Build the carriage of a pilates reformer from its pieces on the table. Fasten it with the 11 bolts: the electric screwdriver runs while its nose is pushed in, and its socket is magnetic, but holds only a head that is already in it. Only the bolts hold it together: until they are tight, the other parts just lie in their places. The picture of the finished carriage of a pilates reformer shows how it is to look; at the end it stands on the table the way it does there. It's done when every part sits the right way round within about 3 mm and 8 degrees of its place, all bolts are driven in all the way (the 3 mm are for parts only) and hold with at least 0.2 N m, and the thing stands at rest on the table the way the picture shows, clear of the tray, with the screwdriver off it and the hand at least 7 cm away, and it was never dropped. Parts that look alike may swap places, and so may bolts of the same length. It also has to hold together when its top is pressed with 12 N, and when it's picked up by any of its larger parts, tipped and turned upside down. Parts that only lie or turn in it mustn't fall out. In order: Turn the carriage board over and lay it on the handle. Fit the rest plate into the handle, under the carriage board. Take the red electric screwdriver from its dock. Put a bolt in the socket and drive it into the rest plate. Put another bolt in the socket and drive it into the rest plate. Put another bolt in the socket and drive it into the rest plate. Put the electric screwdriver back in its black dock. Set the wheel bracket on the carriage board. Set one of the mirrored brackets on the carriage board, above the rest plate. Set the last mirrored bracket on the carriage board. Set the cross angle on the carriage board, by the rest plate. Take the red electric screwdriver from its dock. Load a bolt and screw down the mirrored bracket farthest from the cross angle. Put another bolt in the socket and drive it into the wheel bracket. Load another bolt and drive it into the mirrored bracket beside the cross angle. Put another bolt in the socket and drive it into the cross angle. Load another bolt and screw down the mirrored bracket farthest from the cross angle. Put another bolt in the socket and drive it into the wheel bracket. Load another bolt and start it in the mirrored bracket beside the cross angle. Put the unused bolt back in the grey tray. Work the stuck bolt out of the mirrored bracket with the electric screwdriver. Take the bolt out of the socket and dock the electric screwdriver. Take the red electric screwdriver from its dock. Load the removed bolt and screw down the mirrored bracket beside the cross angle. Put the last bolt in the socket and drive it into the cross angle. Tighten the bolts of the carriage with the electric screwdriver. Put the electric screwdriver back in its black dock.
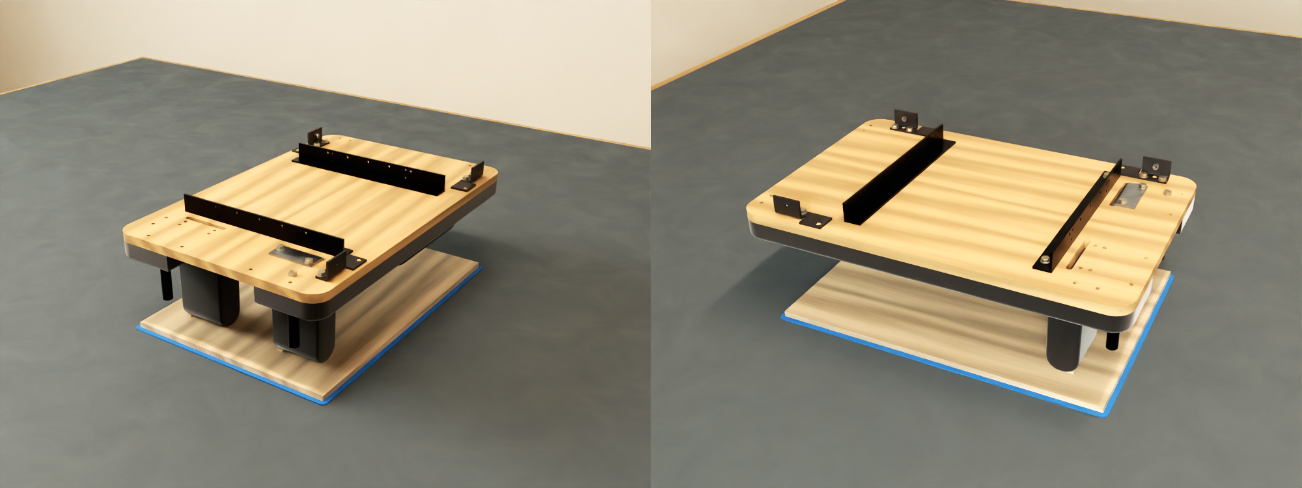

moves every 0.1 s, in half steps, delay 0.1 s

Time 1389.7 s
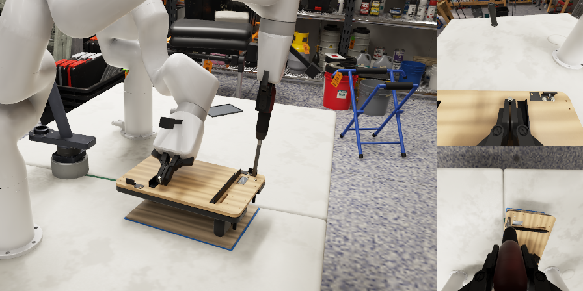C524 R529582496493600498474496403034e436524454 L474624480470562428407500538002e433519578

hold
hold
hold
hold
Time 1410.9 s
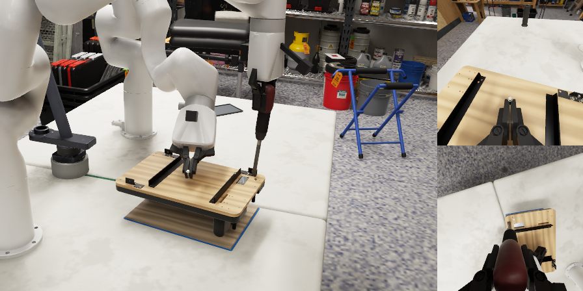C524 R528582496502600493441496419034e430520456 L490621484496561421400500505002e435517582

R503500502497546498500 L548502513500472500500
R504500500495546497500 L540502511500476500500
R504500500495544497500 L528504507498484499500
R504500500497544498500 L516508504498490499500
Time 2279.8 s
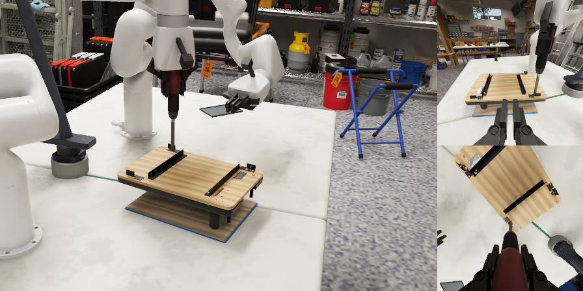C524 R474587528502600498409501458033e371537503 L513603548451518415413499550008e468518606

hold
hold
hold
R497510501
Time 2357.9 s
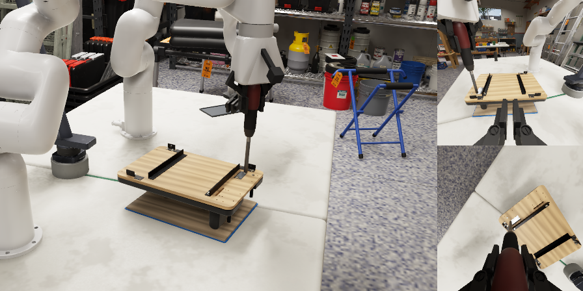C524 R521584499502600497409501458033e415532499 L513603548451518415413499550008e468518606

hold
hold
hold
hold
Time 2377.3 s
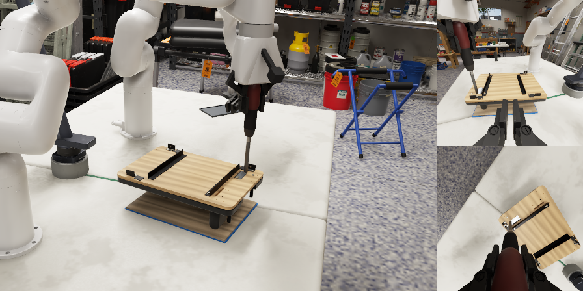C524 R521585499502600497413500451033e415531499 L513603548451518415413499550008e468518606

R500502500502452501500
R498502499502452501500
R498502499502452501500
R498502499500452500500
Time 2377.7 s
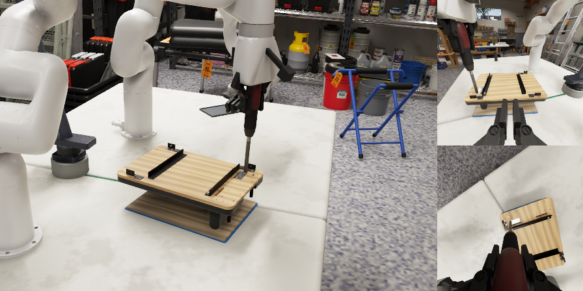C524 R521584499503600498438500422033e414529496 L513603548451518415413499550008e468518606

R500502500500452500500
R500500500502454501500
R500500500502454501500
R498500499500456500500
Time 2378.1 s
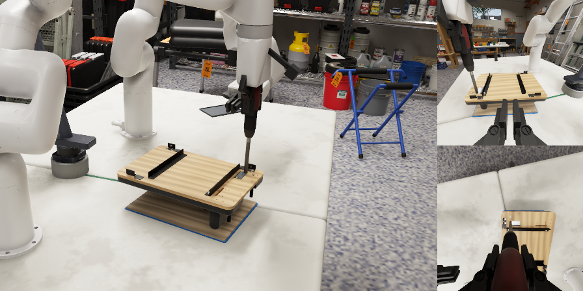C524 R521585498503600499464500407033e413526492 L513603548451518415413499550008e468518606

R500500500500458500500
R500500500500462500500
R499500497502466501500
R500500500500478500500
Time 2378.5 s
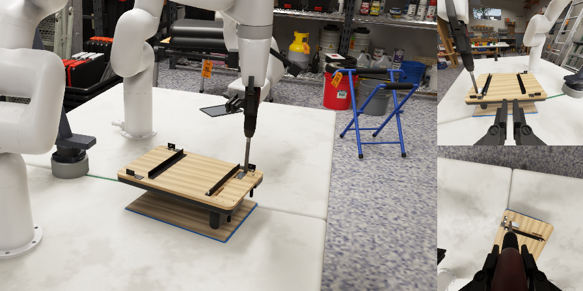C524 R521585498503600501497501400033e413524489 L513603548451518415413499550008e468518606

R500500500
hold
hold
hold
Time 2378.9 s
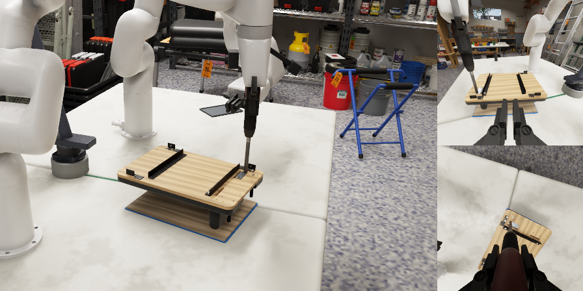C524 R521585498503600501500501400033e413524489 L513603548451518415413499550008e468518606

hold
hold
hold
hold
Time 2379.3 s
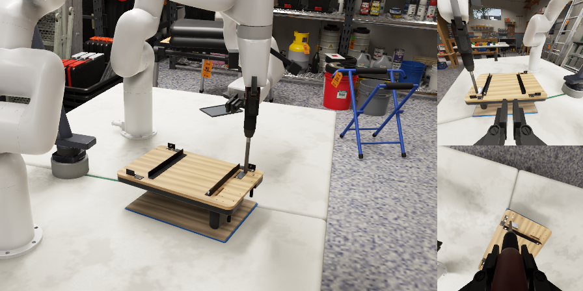C524 R521585498503600501500501400033e413524489 L513603548451518415413499550008e468518606

hold
hold
hold
hold
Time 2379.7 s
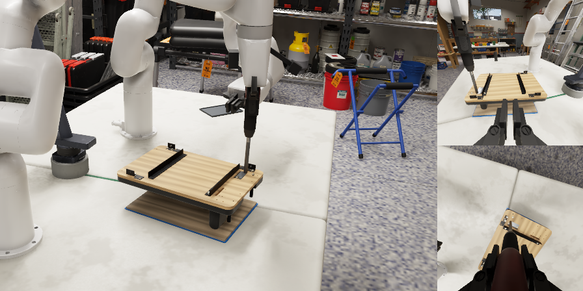C524 R521585498503600501500501400033e413524489 L513603548451518415413499550008e468518606

hold
hold
hold
hold
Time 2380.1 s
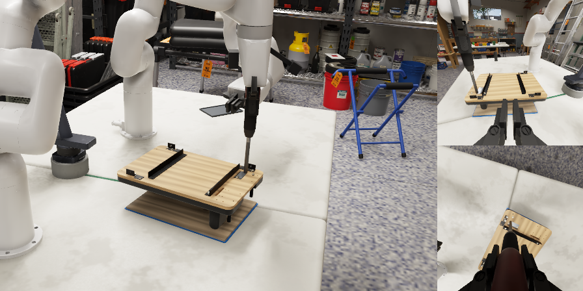C524 R521585498503600501500501400033e413524489 L513603548451518415413499550008e468518606

hold
hold
hold
hold
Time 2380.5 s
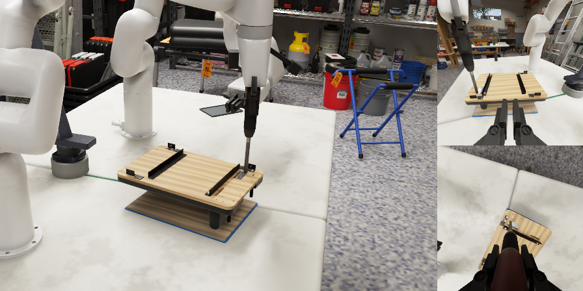C524 R521585498503600501500501400033e413524489 L513603548451518415413499550008e468518606

hold
hold
hold
hold
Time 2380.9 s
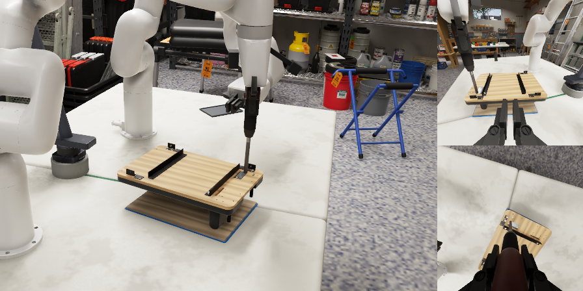C524 R521585498503600501500501400033e413524489 L513603548451518415413499550008e468518606

hold
hold
hold
hold
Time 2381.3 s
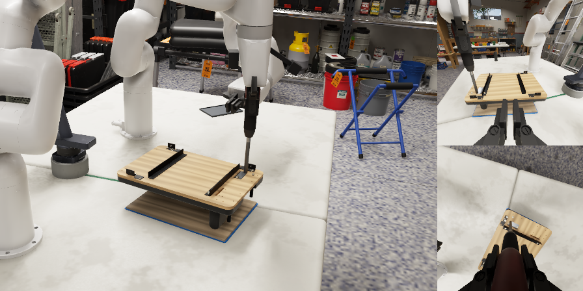C524 R521585498503600501500501400033e413524489 L513603548451518415413499550008e468518606

hold
hold
hold
R500502500
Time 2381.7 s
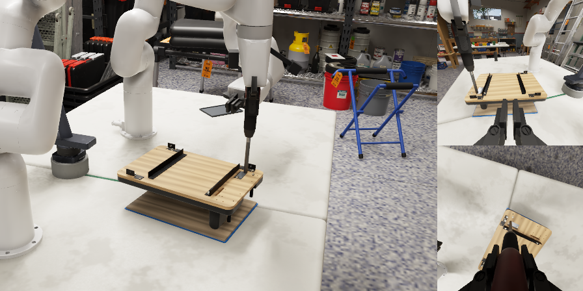C524 R521585498503600501500501400033e413524489 L513603548451518415413499550008e468518606

R500506500
R499510502
R499512502
R499510502
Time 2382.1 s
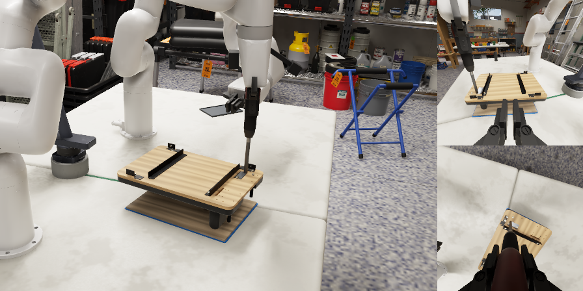C524 R521585498503600500500500400033e413524489 L513603548451518415413499550008e468518606

hold
hold
R500510500
hold
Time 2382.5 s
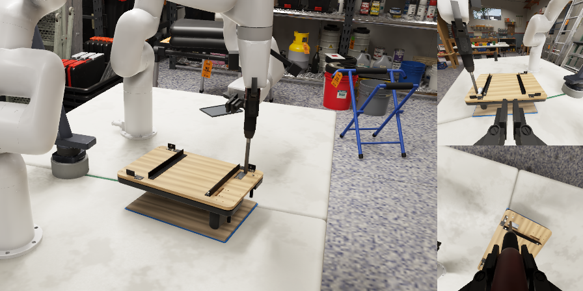C524 R521586498503600501500501400033e413524489 L513603548451518415413499550008e468518606

hold
hold
hold
R499508502
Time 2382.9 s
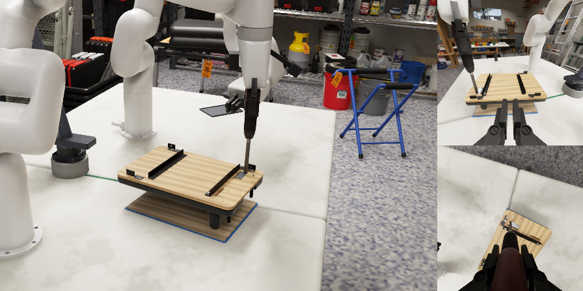C524 R521586498503600501500501400033e413524489 L513603548451518415413499550008e468518606

hold
hold
R499508502
R499502502
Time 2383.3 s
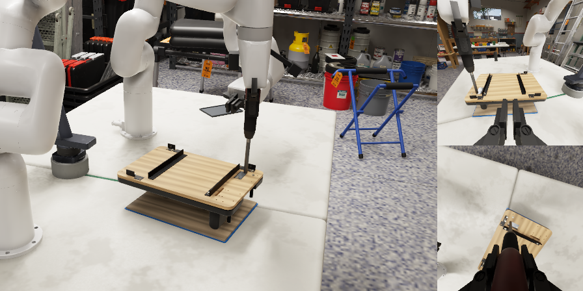C524 R521586498503600500500500400033e413524489 L513603548451518415413499550008e468518606

R499496502
R499494502
R499492502
hold
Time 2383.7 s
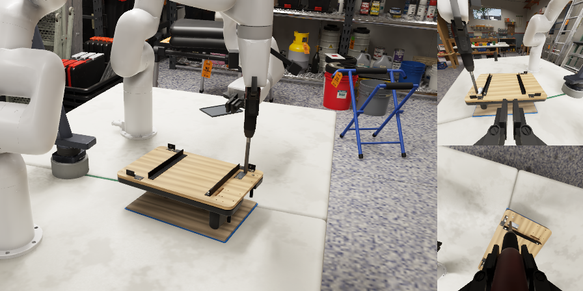C524 R521585498504600500500500400033e413524489 L513603548451518415413499550008e468518606

hold
hold
hold
hold
